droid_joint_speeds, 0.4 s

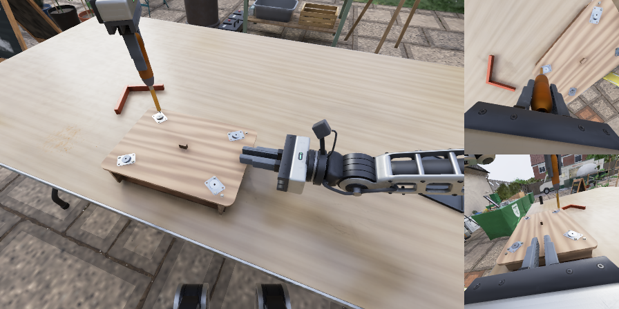R joints 73 55 -115 116 -124 -22 4, 386 -31 92, 30 95 -12, 95 -30 0, 12. L joints 99 30 -87 67 -85 99 -42, 552 195 214, 0 -1 -100, -98 -18 0, 30. Torso joints 335. Base. Head 0 52. Camera 115 0 441, 62 0 -79, 0 -100 0

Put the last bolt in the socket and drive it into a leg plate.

[0.00, 0.00, 0.00, 0.00, 0.00, 0.00, 0.00, 0.89, 0.00, -0.03, 0.00, -0.05, 0.00, 0.00, -0.02, 1.00, 0.000, 0.000, 0.000, 0.000, 0.00, 0.00]
